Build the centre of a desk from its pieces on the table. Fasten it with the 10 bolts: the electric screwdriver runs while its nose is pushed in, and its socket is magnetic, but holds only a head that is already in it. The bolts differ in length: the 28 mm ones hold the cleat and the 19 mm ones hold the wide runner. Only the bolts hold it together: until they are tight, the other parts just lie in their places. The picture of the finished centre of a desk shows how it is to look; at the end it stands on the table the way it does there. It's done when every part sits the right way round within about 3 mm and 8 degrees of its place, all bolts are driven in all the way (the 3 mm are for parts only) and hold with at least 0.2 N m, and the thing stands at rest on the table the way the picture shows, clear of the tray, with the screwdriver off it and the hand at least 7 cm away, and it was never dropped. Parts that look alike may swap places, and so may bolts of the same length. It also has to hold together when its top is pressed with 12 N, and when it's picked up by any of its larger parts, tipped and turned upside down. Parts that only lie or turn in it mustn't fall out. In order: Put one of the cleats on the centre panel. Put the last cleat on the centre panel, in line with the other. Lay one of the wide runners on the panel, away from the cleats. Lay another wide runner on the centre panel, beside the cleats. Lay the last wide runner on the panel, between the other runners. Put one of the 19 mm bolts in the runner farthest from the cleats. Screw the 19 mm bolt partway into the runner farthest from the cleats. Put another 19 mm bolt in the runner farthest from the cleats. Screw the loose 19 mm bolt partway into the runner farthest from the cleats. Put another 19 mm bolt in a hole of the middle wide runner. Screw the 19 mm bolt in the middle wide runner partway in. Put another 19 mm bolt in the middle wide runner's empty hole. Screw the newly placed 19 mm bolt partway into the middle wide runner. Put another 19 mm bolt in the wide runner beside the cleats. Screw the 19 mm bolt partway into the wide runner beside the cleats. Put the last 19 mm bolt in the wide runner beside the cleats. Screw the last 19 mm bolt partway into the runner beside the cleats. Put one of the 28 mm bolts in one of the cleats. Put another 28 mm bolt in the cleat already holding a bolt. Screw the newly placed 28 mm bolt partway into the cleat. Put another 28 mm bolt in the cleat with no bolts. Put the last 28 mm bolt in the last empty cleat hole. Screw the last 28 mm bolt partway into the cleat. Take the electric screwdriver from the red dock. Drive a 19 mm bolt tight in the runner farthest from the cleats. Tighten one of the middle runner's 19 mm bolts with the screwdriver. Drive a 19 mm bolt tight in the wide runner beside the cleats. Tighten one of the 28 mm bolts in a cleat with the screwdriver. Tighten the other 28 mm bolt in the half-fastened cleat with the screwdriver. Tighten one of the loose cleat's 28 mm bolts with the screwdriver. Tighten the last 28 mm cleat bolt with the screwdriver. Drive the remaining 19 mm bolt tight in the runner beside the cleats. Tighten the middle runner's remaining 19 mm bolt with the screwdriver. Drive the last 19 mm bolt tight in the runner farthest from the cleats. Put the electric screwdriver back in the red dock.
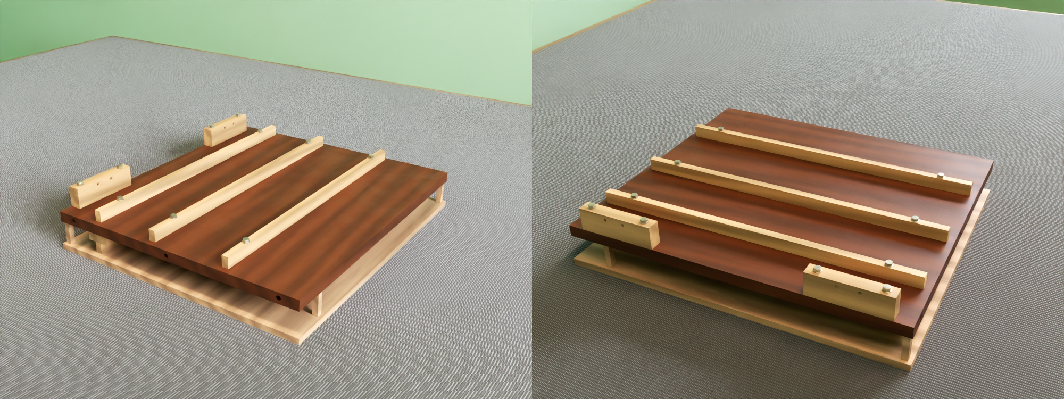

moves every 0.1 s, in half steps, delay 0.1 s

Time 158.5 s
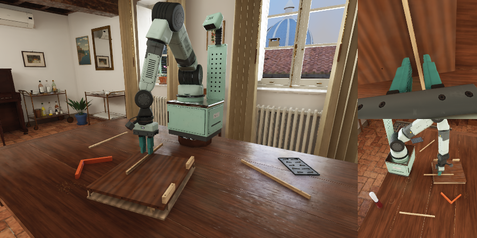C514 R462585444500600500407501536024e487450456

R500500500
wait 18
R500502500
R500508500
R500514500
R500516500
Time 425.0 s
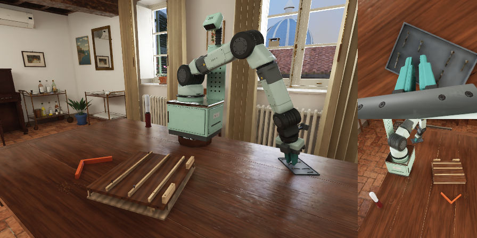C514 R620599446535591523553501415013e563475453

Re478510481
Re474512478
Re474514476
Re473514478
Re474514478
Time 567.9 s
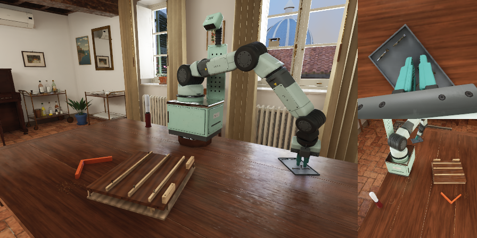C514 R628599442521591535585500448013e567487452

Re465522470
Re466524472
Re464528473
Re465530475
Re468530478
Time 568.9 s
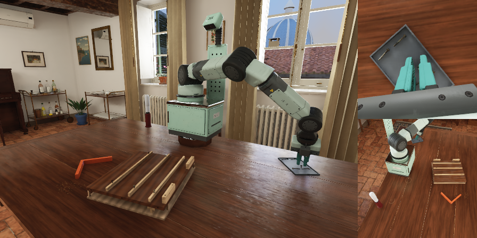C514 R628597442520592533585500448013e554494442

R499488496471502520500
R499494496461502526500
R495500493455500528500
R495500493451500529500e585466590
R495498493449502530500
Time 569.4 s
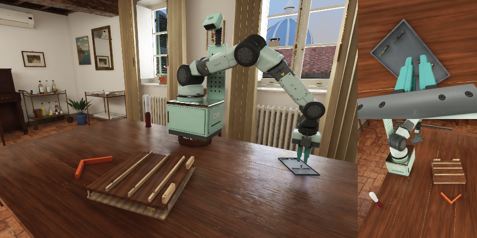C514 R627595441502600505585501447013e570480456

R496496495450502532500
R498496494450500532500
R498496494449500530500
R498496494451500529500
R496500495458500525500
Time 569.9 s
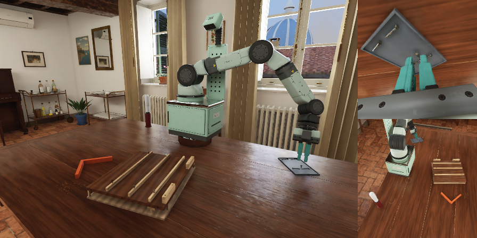C514 R626594439474588461584501446013e591481482

R497504497467500519500e528552541
R497508497477500513500
R499510496488500507500e505530502
R499508496495500504500
R497506497
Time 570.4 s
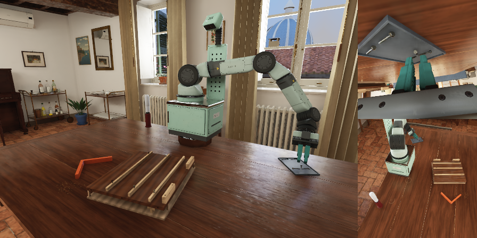C514 R626595438462570440584499445013e598492492

hold
hold
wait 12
R500502500
R500504500
R500504500
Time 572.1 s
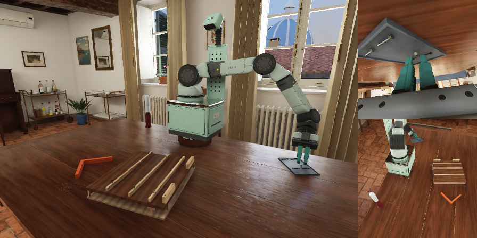C514 R625596438461570440584500445013e598493491

R500504500
R500504500
R500504500
R500504500
R500504500
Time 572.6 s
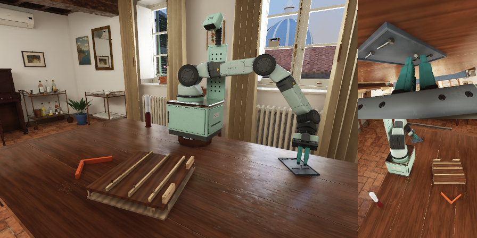C514 R625597438461570440584500445013e598494491

R500504500
R500504500
R500504500
hold
R500504500
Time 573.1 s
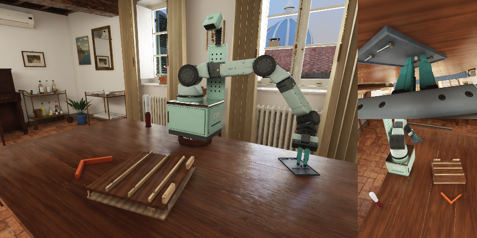C514 R625598438461570440584500445013e598495491

hold
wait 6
Re503502507
hold
R498504501500500500497
hold
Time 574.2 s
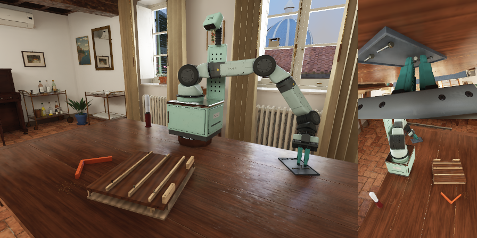C514 R626598438461570440584500445013e598495493

R500504500500500500497
hold
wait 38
R498502501
R498498501
R495488498503500501500
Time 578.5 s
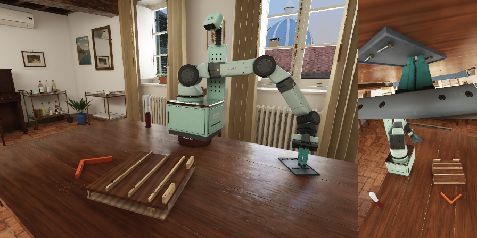C514 R626598438461569440584500445006e599496493

R487472494505498502500
R470462490511494507500
R451458484518488514500
R434460478522484519500
R417460474528482524500
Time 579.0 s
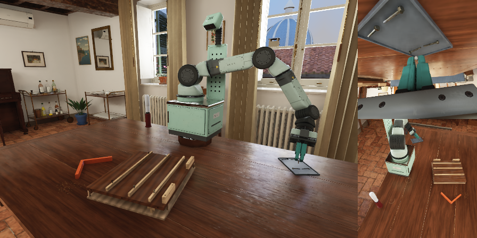C514 R619591436460572443586509450006e595485489

R408466473533480524500
R406468473535478523500
R403468477535478523500
R403470481536476523500
R402472484536476521500
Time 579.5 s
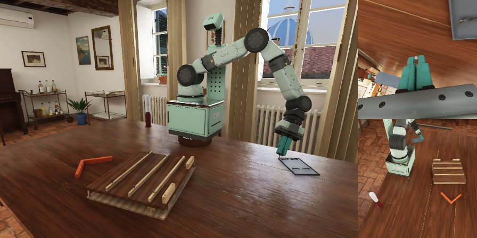C514 R595581429454578457589539475006e581468476

R403472486537476518500
R401476488539476517500
R400480491539474517500e425468456
R397484494541474517500
R399488498542474514500
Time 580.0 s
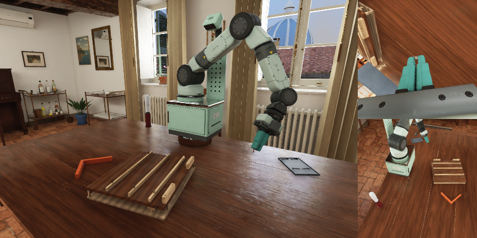C514 R567574426449582474582556514006e562456464

R395490499543472512500
R396494501542470510500
R396498503543470507500
R398500507543470507500
R398504509544470504500
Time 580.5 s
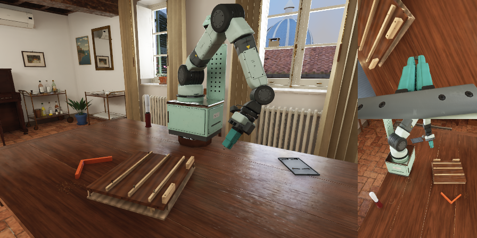C514 R539572427445583493567549556006e542451456

R395506512546470504500
R403508515544472503500
R406512517545472500500
R418516514540474498500
R436522512531480497500
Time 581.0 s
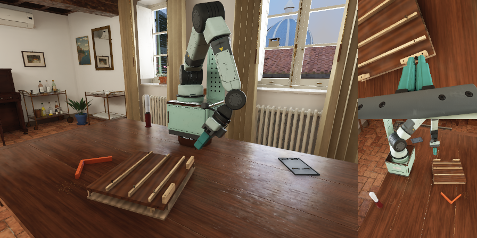C514 R512574431443581512546519587006e522452449

R455526511523486498500
R473530508513492499500
R486528503504496500500
R494524500
R500516500
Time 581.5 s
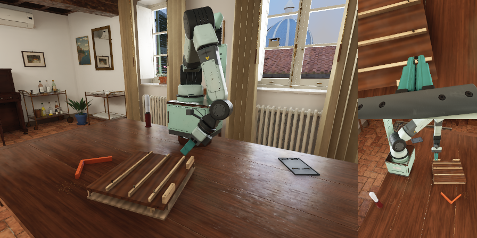C514 R501581433443579520536502593006e515459445

R502510499
R502506499
R500504500
R500504500
hold
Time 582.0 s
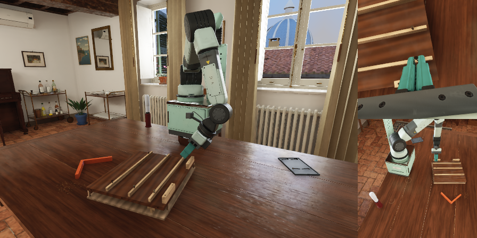C514 R501584433443579520536502593006e516461443

hold
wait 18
R500502500
R500504500
R500504500
R500504500
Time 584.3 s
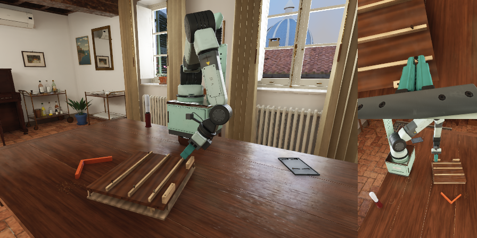C514 R501585433443579520536502593006e516461443

R500504500
R500504500
R500504500
R500504500
R500504500
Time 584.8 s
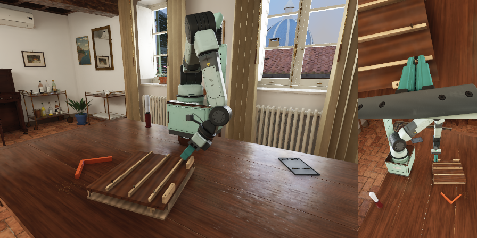C514 R501586433443579520536502593006e516462443

R500504500
R500504500
hold
hold
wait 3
Re516498503
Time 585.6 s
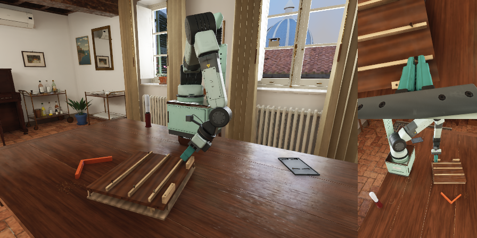C514 R501587433443579520536502593006e516463442

hold
R502502499
hold
R500502500
R500504500
